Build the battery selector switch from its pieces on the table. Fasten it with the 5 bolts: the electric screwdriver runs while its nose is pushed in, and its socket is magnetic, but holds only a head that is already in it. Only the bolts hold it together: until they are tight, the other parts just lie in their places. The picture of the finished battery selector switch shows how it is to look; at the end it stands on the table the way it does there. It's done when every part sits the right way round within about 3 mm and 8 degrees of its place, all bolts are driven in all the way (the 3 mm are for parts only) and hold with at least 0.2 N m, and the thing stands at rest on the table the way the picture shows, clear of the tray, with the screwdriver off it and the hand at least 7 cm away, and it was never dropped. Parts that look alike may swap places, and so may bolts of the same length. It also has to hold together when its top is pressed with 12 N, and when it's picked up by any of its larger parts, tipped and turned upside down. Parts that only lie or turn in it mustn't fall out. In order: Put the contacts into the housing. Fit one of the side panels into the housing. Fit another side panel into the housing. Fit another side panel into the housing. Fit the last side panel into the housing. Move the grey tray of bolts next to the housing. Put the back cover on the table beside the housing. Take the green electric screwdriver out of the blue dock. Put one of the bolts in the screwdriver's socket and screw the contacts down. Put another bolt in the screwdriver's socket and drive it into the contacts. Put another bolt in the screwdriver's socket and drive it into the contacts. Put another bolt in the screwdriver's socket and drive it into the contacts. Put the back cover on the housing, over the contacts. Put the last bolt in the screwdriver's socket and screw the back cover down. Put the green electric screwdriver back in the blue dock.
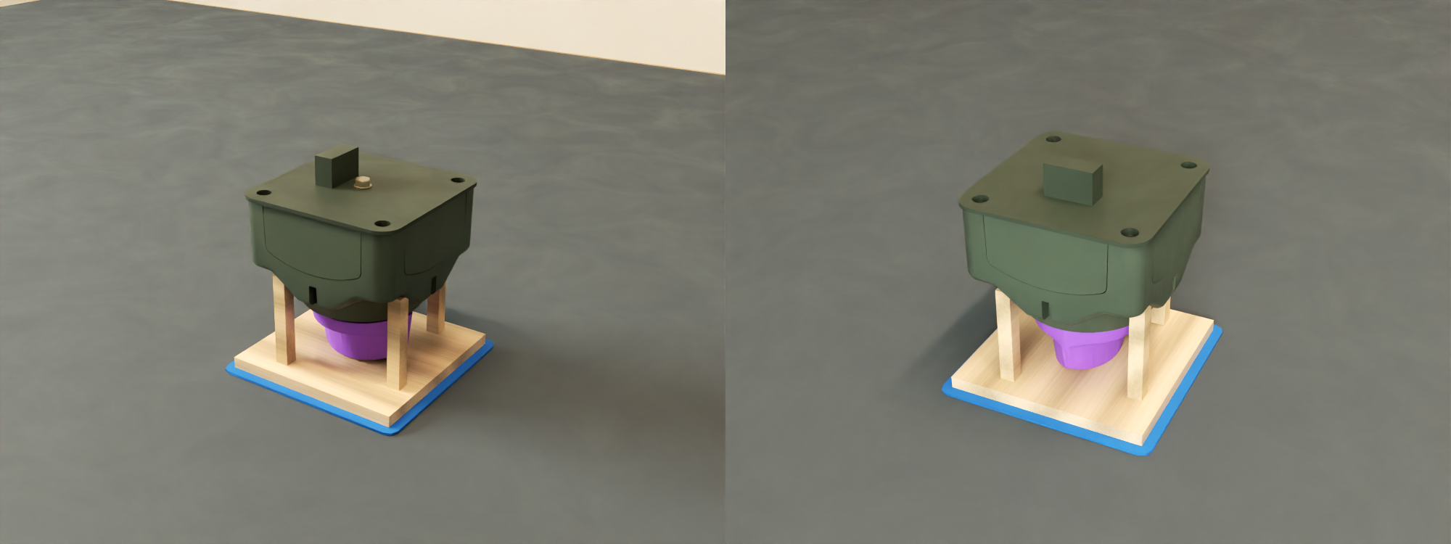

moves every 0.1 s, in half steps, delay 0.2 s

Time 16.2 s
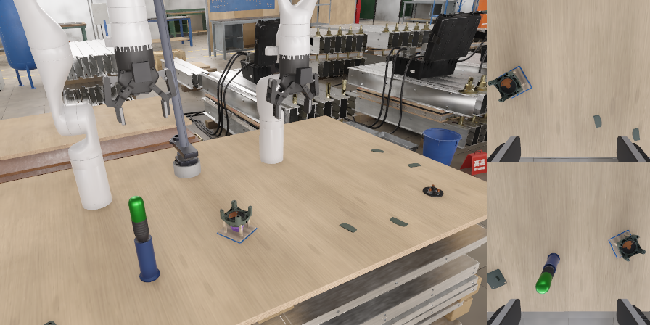C525 R444561437500600500589500545085e378477481 L529574478500600499589500545085e551481553

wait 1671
L504502500500498500463
L520508504500492500500
L542518507500484500500
L564528512500474500500
L583536515500466500500
L595542517500456500500
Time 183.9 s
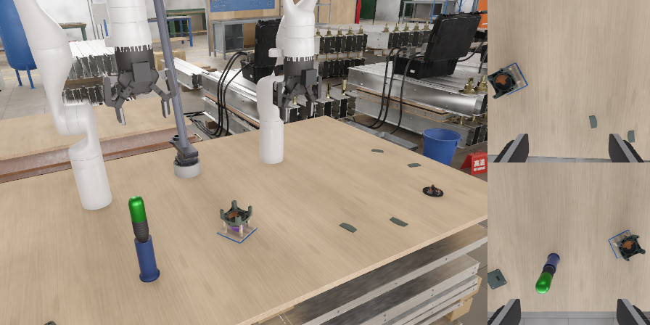C525 R444561437500600500589500545085e378477481 L535577479500600499585500552052e552481555

L599544519500448500500
L600546520500444500500
L600546518498442499500
L600548518500438500500
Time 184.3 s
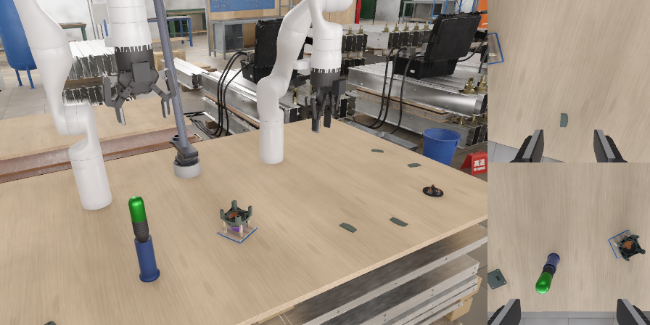C525 R444561437500600500589500545085e378477481 L552585482500600500567500574048e555481557

L601546516500436500500
L602546517498434499500
L598546517498432499500
L598546517500430500500
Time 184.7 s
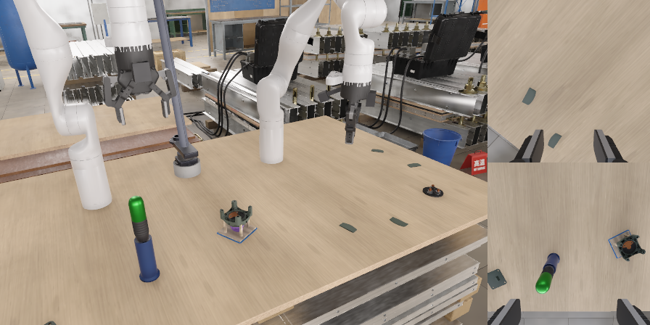C525 R444561437500600500589500545085e378477481 L576596486500600500522500598048e562484556

L598544517501432498500
L598546517499432497500
L597548518499434497500
L598550517500436500500
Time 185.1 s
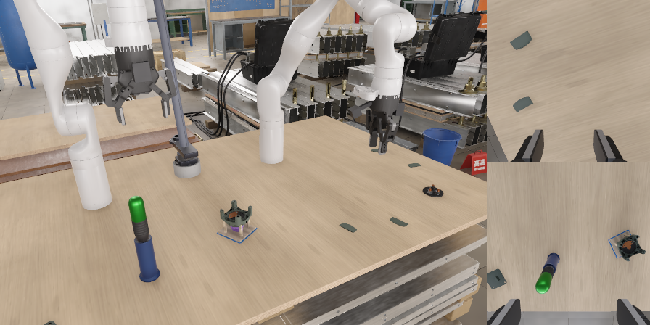C525 R444561437500600500589500545085e378477481 L597606490500600500472500596048e570489553

L596550516500438500500
L596550520499438497500
L595550522499442497500
L595552522500446500500
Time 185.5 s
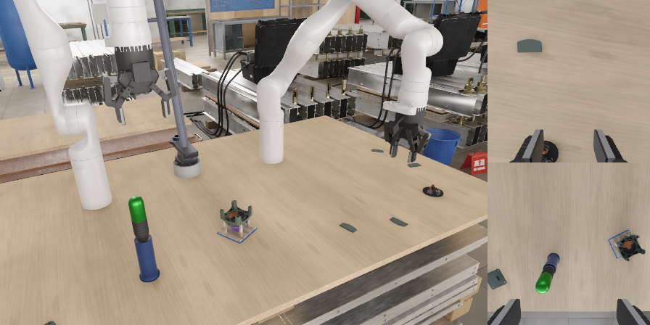C525 R444561437500600500589500545085e378477481 L615615493499600500435499576048e578495550

L594552519500452500500
L584548516499460497500
L567540511499470497500
L546532507501480498500
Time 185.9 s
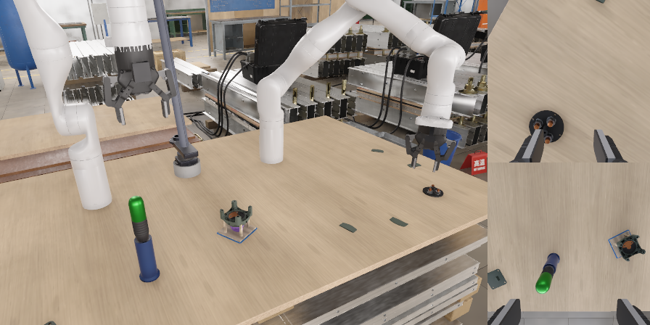C525 R444561437500600500589500545085e378477481 L636626498499600500410499544048e589505546

L528524504500488500500
L512512499
hold
L500498500499500497500
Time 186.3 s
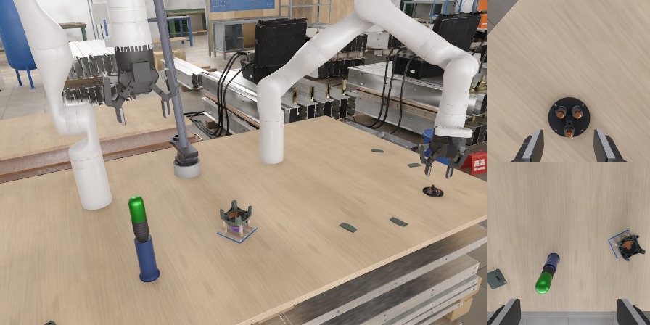C525 R444561437500600500589500545085e378477481 L647633499499600500404499528048e596513544

hold
hold
hold
hold
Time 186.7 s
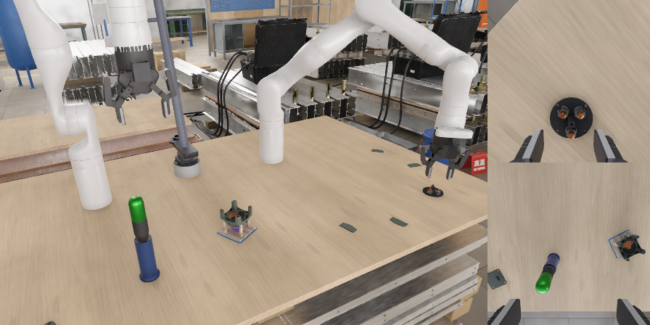C525 R444561437500600500589500545085e378477481 L647634500500600500404500528048e596512544

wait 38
L500504500
L497518501500502500500
L495532502
L494542503
L499540502500502500500
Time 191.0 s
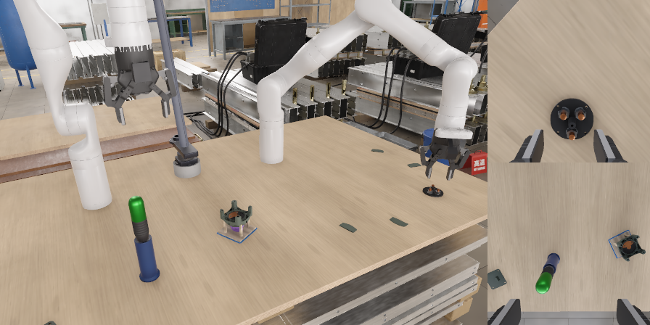C525 R444561437500600500589500545085e378477481 L647635500500600500404501529048e596513544

L497534501
L500522500
L500512500
L499510502
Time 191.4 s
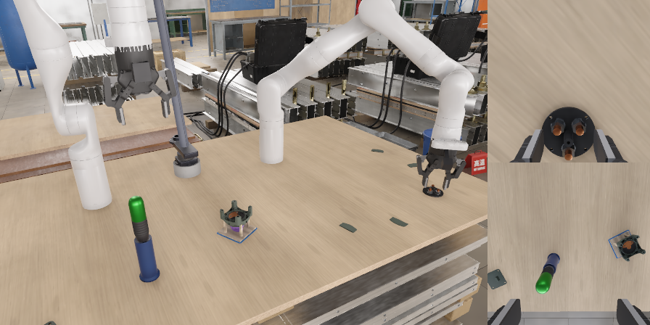C525 R444561437500600500589500545085e378477481 L646643500500600500405500530048e599516542

L500506500
hold
L500504500
L500502500500500500460
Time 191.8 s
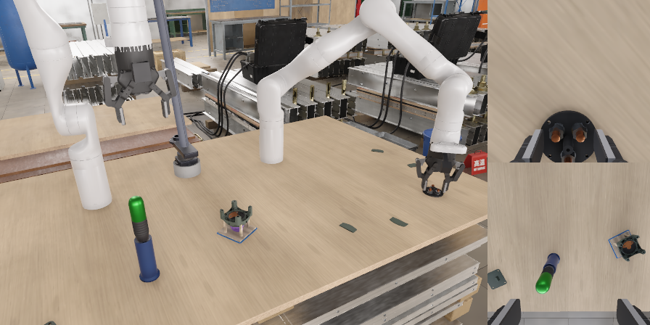C525 R444561437500600500589500545085e378477481 L646645500500600500405500530048e599517542

L500502500500500500460
L501500498500500500460
L500500500500500500460
L500500500500500500490
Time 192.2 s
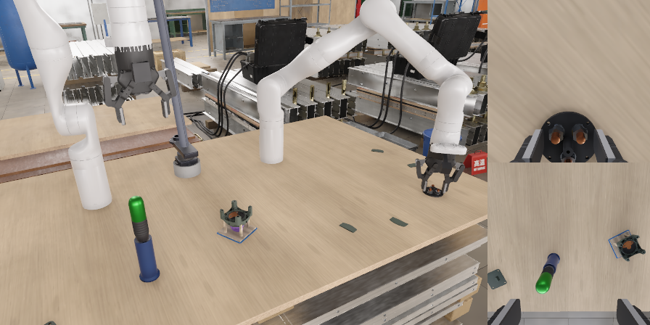C525 R444561437500600500589500545085e378477481 L646646500500600500405500530045e599517542

L500500500500500500490
L500500500500500500490
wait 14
L500498500
L500496500
L500490500
L500482500
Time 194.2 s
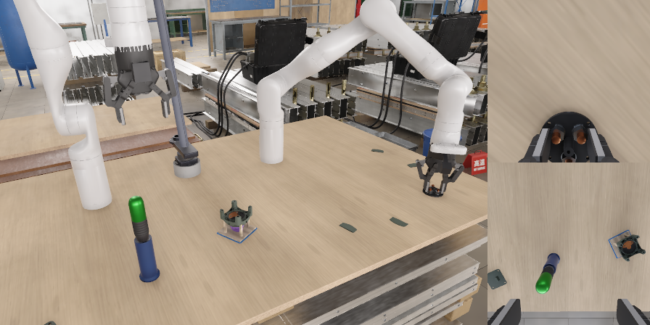C525 R444561437500600500589500545085e378477481 L646646500500600500405500530036e599517542

L495474497500498500500
L473468492500488500500
L447464485500478500500
L421466478500468500500
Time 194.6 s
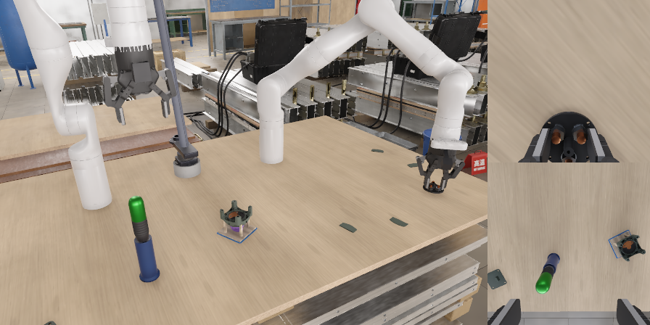C525 R444561437500600500589500545085e378477481 L645642500500600500404500528036e598516542

L407472475502462501500
L402478474502458501500
L409480476501458498500
L413482480500456500500
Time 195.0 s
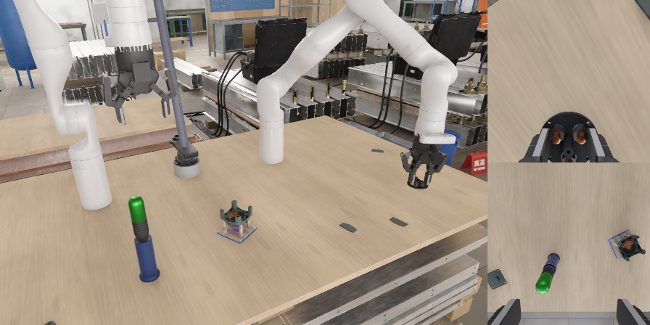C525 R444561437500600500589500545085e378477480 L628635495500600499400500504036e587506539

L416482479500456500500
L416482479500456500500e430470474
L406484476502450501500e410470460
L398484474502442501500e391474453
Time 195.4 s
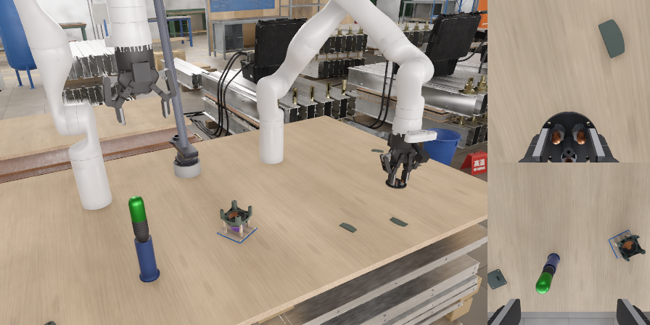C525 R444561437500600500589500545085e378477480 L607631490500600499405500468036e569496533

L396482473500440500500e383478452
L401482474501438498500e380482460
L402486474503438499500e384492462
L402488474502440501500e385498465
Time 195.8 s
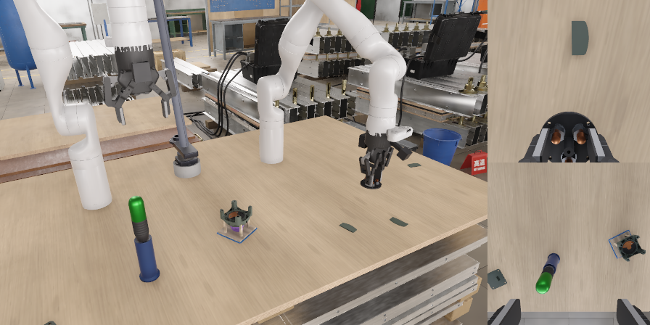C525 R444561437500600500589500545085e378477480 L586627485500600499428499430036e546491524

L405488474500442500500e385502472
L410486474500444500500e387508478
L409488476502446501500e386514479
L409490476503446499500e384520483
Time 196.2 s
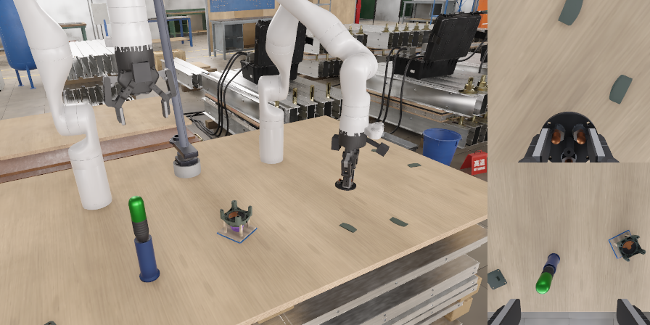C525 R444561437500600500589500545085e378477480 L568625480500600499460499408036e528491519

L409494476503446499500e379528484
L409494476500448500500e377536488
L410494474500448500500e376546490
L407492475502450501500e376556494
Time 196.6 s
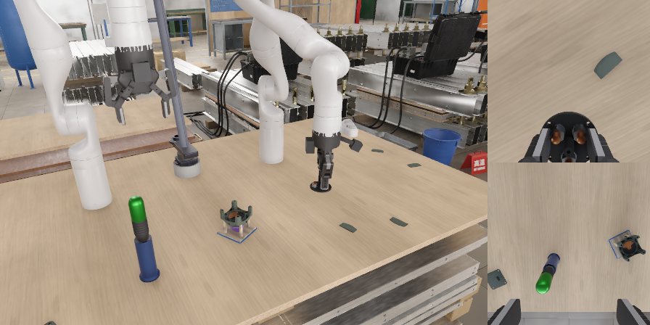C525 R444561437500600500589500545085e378477480 L549623475500600499500499400036e504495516

L407492475502452501500e378564498
L407494475502452501500e381572502
L409494476502454501500e387580503
L408494477502456501500e397586506
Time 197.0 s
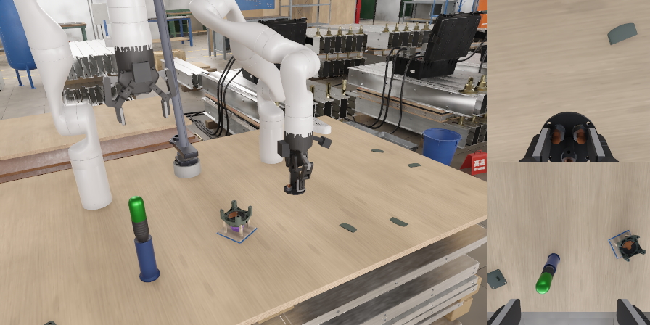C525 R444561437500600500589500545085e378477480 L527621469500600499541499409036e471510516

L414496478500460500500e416572512
L419502481502466501500
L425502482501468503500
L430502483501470503500e464530517
